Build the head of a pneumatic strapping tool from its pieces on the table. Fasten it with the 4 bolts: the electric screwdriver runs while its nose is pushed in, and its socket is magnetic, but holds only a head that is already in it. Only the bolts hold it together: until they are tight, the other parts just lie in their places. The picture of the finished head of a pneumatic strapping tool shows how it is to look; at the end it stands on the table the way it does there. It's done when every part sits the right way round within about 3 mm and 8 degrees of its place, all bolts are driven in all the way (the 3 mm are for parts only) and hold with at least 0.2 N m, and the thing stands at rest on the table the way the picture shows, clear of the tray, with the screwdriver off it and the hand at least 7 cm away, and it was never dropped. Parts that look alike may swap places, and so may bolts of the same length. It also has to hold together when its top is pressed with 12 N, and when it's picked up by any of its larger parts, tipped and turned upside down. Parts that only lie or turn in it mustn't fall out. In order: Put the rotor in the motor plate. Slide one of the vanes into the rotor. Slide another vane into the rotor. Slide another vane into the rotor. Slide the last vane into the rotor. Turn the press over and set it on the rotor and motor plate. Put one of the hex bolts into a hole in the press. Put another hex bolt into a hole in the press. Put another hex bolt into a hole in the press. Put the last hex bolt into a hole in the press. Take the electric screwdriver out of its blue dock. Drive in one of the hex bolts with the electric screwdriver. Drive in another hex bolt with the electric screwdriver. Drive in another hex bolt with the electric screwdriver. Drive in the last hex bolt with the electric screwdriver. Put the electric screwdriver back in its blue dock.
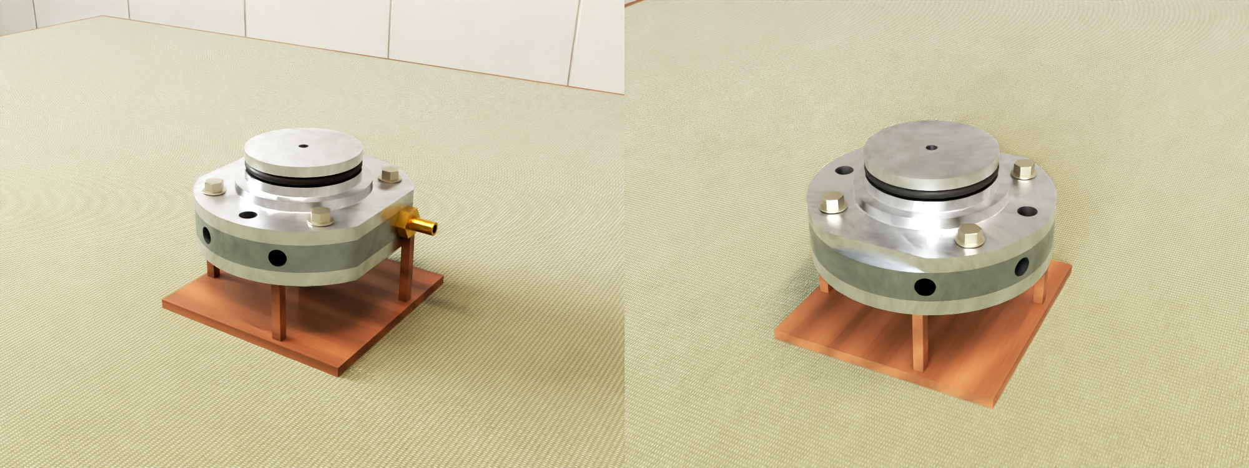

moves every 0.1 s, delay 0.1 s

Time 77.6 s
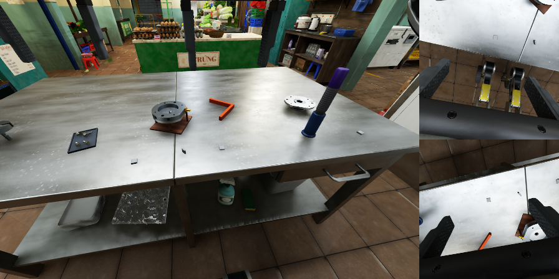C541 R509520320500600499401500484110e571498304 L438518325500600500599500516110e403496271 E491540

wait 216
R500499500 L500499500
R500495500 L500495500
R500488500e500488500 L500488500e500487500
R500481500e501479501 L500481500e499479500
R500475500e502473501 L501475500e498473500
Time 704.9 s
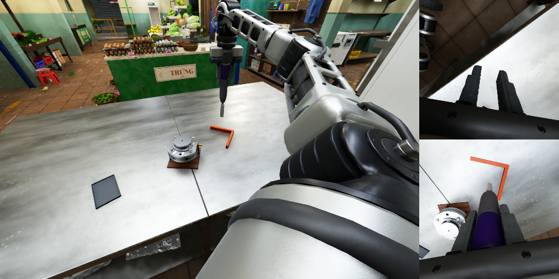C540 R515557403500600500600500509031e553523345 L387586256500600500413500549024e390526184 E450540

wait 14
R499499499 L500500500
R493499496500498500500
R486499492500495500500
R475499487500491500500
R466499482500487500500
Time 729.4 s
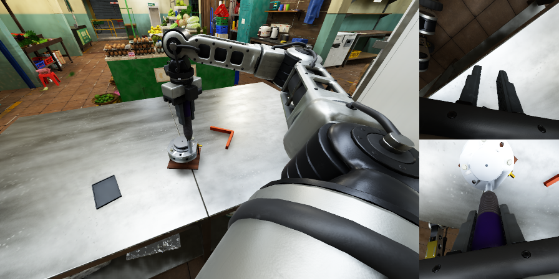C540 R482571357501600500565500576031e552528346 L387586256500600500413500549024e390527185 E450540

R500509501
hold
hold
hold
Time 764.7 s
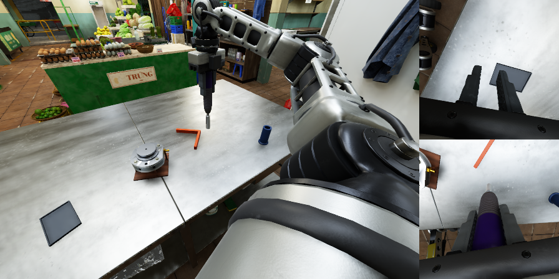C540 R500556378500600500574500568031e559526344 L391586269500600499419501558024e390527197 E450540

R480499498500496499500 L494500485501496500500 B500500468
R470499497500494499500 L491500477500494500500 B500500484
R465499496500494500500 L490500473500494500500
R468499495500495500500 L492500475500494500500
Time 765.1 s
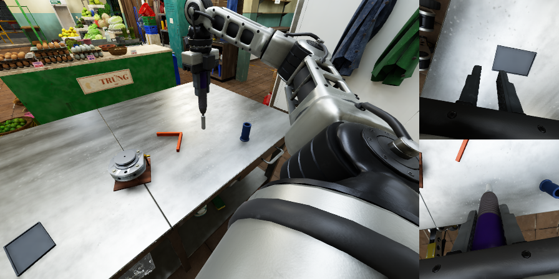C540 R493556377500600500570500571031e553524345 L389586264500600500416500555024e390527192 E450540

R478498496500496500500 L495500483500496500500
R490499499 L498500491500498500500
R497499500 L499500497
Le500496500
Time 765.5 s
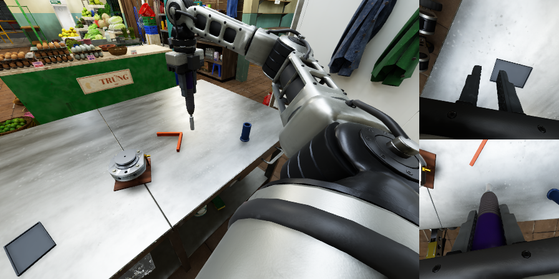C540 R483556376500600500566500575031e545523347 L387586256500600500413500549024e390527184 E450540

hold
hold
hold
hold
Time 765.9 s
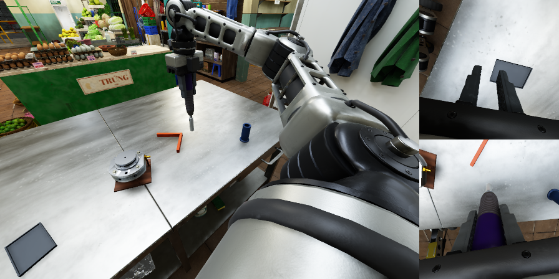C540 R483557376500600500566500575031e545524347 L387587256500600500413500549024e390527184 E450540

hold
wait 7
R503499501500502500500
R509499503500505500500
R520499507500510500500
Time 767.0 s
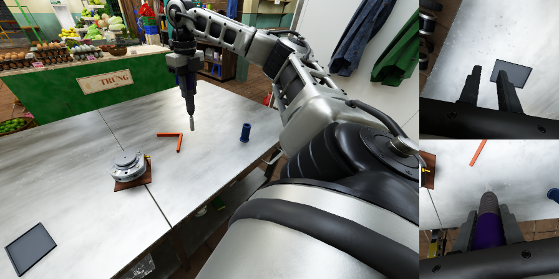C540 R484557376500600500567500574031e546524347 L387587256500600500413500549024e390527184 E450540

R531499512500515500500
R540500516500520500500
R545500517500524500500
R548500518500526500500
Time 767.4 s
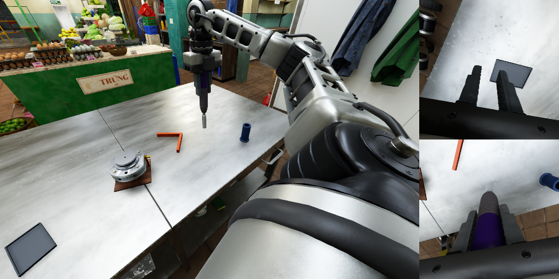C540 R498557382500600500584500555031e554525345 L387587256500600500413500549024e390527184 E450540

R550500518500526500500
R551500519500526500500
R550501519500526500500
R548502519500526500500
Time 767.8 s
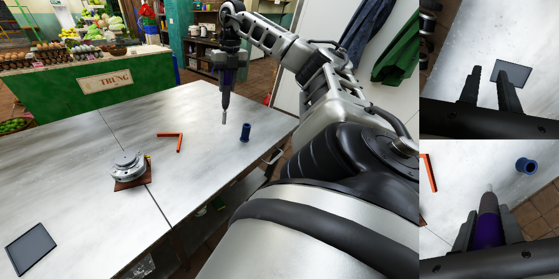C540 R519558390500600500598500518031e565528341 L387587256500600500413500549024e390527184 E450540

R548501518500526500500
R544502516500525500500
R537504514500522500500
R525505510500517499500
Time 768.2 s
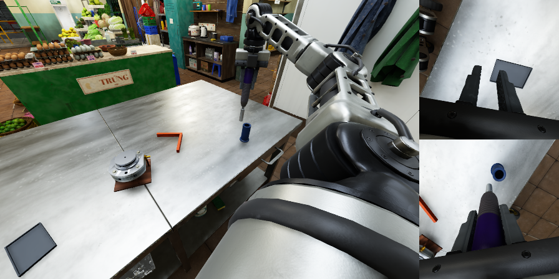C540 R539559397499600499598501480031e571530338 L387587256500600500413500549024e390527184 E450540

R514504505500511499500
R506502502500506500500
R502500500500502500500
hold
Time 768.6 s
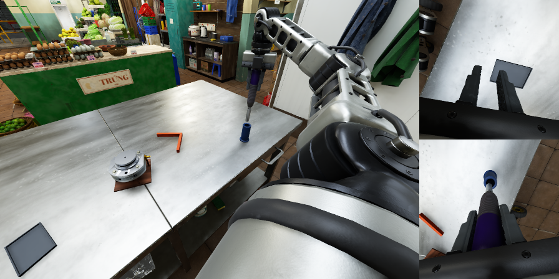C540 R545561400499600499594500466031e573530338 L387587256500600500413500549024e390527184 E450540

hold
hold
hold
hold
hold
hold
hold
hold
hold
R500499500
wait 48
R500501500
R501504499
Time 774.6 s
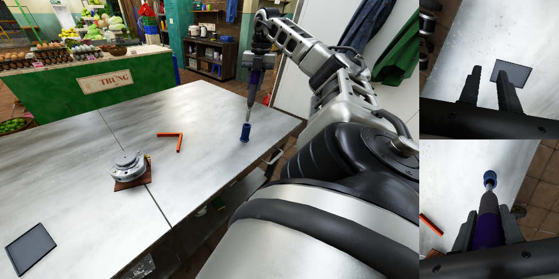C540 R545561400500600499594500466031e573530338 L387587256500600500413500549024e390527184 E450540

R502511499
R502517499
R501524500
R500528500
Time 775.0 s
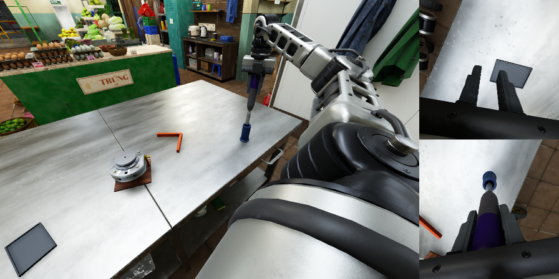C540 R545566400500600499594500466031e574531337 L387587256500600500413500549024e390527184 E450540

R500530500
R500528500
R501522500
R500513500
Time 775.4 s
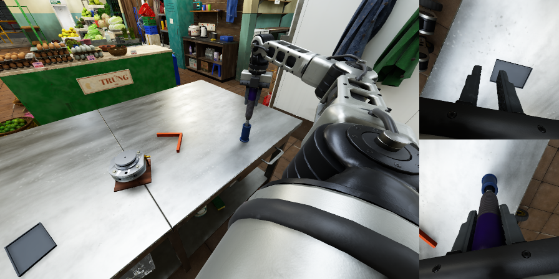C540 R545579400500600499594500466031e577533335 L387587256500600500413500549024e390527184 E450540

R500506499
hold
hold
hold
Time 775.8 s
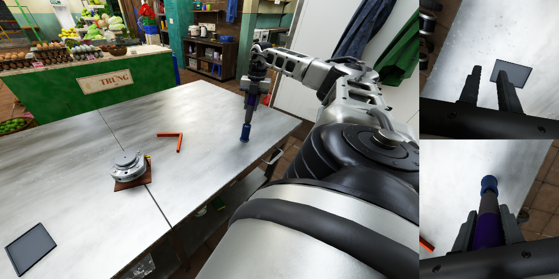C540 R545583399500600499594500466031e577534335 L387587256500600500413500549024e390527184 E450540

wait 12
R500500500
R500501500
R500502500501500500500
R500504500
R500505499
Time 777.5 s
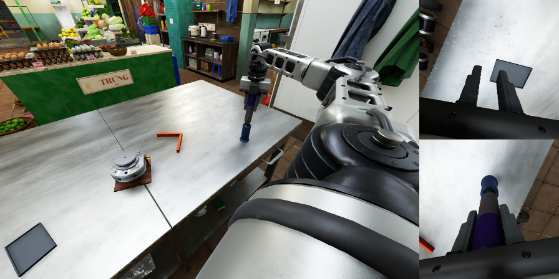C540 R545584400500600500594500466031e577534335 L387587256500600500413500549024e390527184 E450540

R500505499
R500504500
R501504500
R500504500
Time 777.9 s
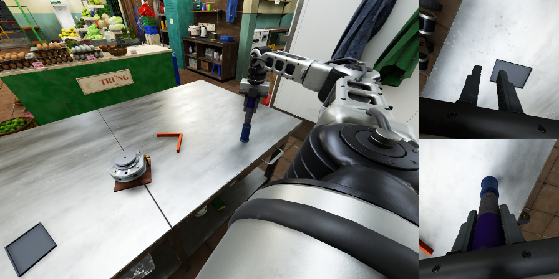C540 R545587400499600500594501466031e578534335 L387587256500600500413500549024e390527184 E450540

R500503500
hold
hold
hold
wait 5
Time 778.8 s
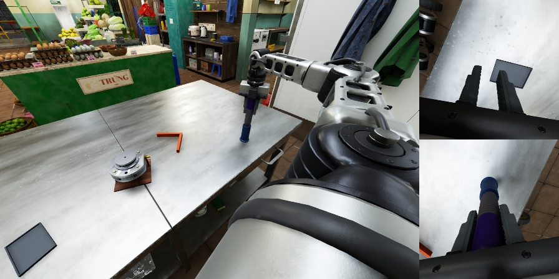C540 R545588400500600500594500466031e578534335 L387587256500600500413500549024e390527184 E450540

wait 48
R500500500500500501529
hold
hold
hold
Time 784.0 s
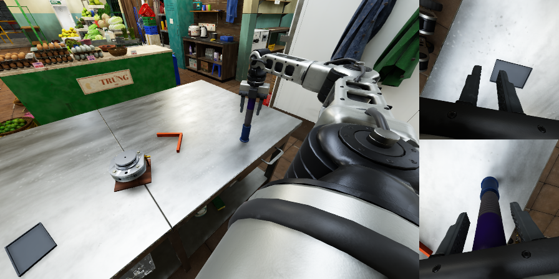C540 R545588400499600500594501466060e578534335 L387587256500600500413500549024e390527184 E450540

R500499499
R500494499
R500487500
R501476500
R500466501
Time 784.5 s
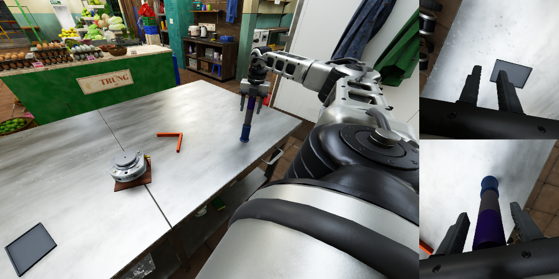C540 R545585399499600500594501466060e578534335 L387587256500600500413500549024e390527184 E450540

R500458500
R500456499
R500459500
R500465501
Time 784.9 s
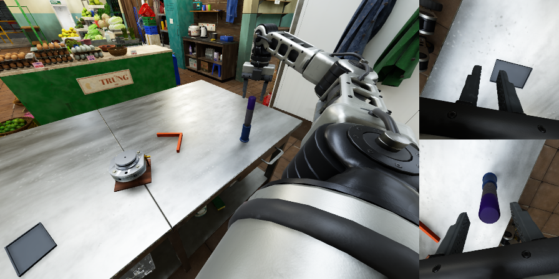C540 R546568399499600500594501466060e576532336 L387587256500600500413500549024e390527184 E450540

R499476501e492491504
R499486500
R500494500
hold
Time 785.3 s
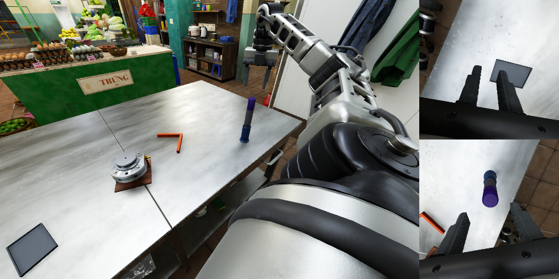C540 R545558400499600500594501466060e572530338 L387588256500600500413500549024e390527184 E450540

hold
hold
hold
hold
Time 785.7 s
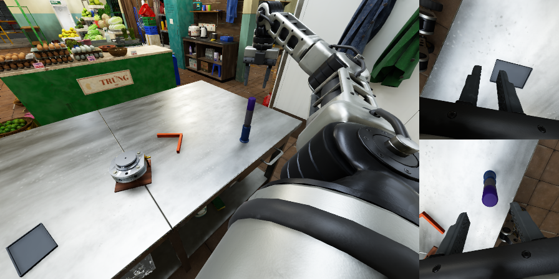C540 R545558400499600500594501466060e572530338 L387588256500600500413500549024e390527184 E450540

hold
hold
hold
hold
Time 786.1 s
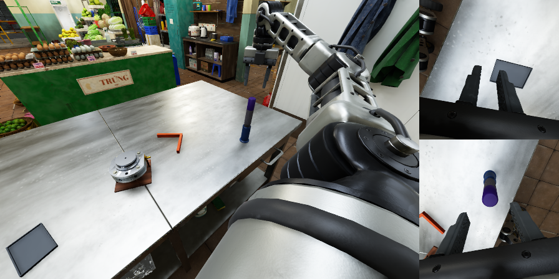C540 R545558400499600500594501466060e572530338 L387588256500600500413500549024e390527184 E450540

done
